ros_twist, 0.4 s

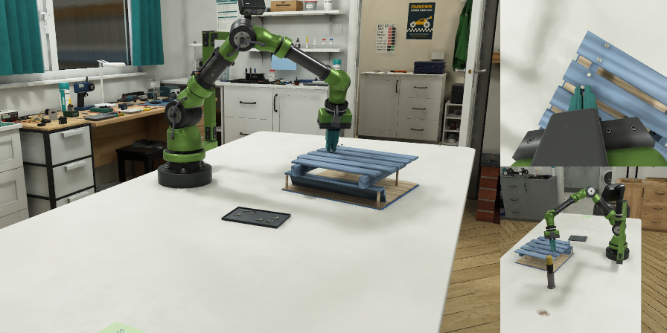R 408 211 110, -16 28 -95, 88 48 -1, 6. Camera 847 -1303 430, -42 88 -24, 90 43 0

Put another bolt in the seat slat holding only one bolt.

twist: {linear: {x: -0.008, y: 0.003, z: -0.003}, angular: {x: 0.00, y: 0.00, z: 0.00}}
gripper: {position: 0.000}
